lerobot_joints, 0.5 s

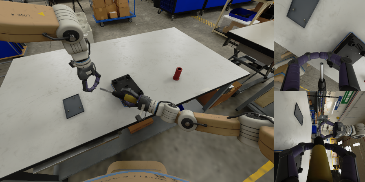R joints 48 24 -91 92 18 6 50, 422 78 156, 39 92 3, 0 -3 100, 23, tips 0 -21 130, 0 18 131. L joints 112 15 -123 77 -68 25 -51, 471 213 150, 0 0 -100, 93 -37 0, 0, tips 0 6 129, 0 -7 130. Torso joints 467. Base. Head 0 50. Camera 102 0 572, 64 0 -77, 0 -100 0
{"right_j1.pos": 47.8, "right_j2.pos": 24.2, "right_j3.pos": -91.5, "right_j4.pos": 91.9, "right_j5.pos": 18.4, "right_j6.pos": 6.4, "right_j7.pos": 50.2, "right_grip.pos": 18, "right_thumb_x.pos": 0.0, "right_thumb_y.pos": -21.4, "right_thumb_z.pos": 129.6, "right_index_x.pos": 0.0, "right_index_y.pos": 18.3, "right_index_z.pos": 130.5, "left_j1.pos": 112.2, "left_j2.pos": 14.6, "left_j3.pos": -122.8, "left_j4.pos": 76.8, "left_j5.pos": -67.6, "left_j6.pos": 25.2, "left_j7.pos": -50.5, "left_grip.pos": 0, "left_thumb_x.pos": 0.0, "left_thumb_y.pos": 6.4, "left_thumb_z.pos": 129.1, "left_index_x.pos": 0.0, "left_index_y.pos": -6.6, "left_index_z.pos": 129.6, "t1.pos": 467.5, "forward.pos": 0.0, "left.pos": 0.0, "turn_left.pos": 0.0, "pan.pos": 0.1, "tilt.pos": 50.0}

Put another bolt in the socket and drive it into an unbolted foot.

{"right_j1.pos": 47.8, "right_j2.pos": 24.1, "right_j3.pos": -90.7, "right_j4.pos": 92.1, "right_j5.pos": 17.2, "right_j6.pos": 5.7, "right_j7.pos": 53.0, "right_grip.pos": 7, "right_thumb_x.pos": 0.0, "right_thumb_y.pos": -1.7, "right_thumb_z.pos": 115.8, "right_index_x.pos": 0.0, "right_index_y.pos": -10.7, "right_index_z.pos": 111.6, "left_j1.pos": 112.1, "left_j2.pos": 14.2, "left_j3.pos": -122.3, "left_j4.pos": 77.4, "left_j5.pos": -67.7, "left_j6.pos": 24.9, "left_j7.pos": -49.6, "left_grip.pos": 0, "left_thumb_x.pos": 0.0, "left_thumb_y.pos": -0.7, "left_thumb_z.pos": 126.2, "left_index_x.pos": 0.0, "left_index_y.pos": 12.4, "left_index_z.pos": 111.6, "t1.pos": 467.5, "forward.pos": 0.0, "left.pos": 0.0, "turn_left.pos": 0.0, "pan.pos": 0.1, "tilt.pos": 50.0}
